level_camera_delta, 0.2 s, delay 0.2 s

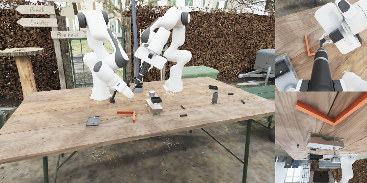R -59 405 1045, 57 74 35, -52 0 85, 1. L 48 240 1112, -47 83 -29, -88 -44 18, 33. Camera 575, 0 34 94, 100 0 0

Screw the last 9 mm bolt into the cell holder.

R501499500500500500499 L499499501512479509490
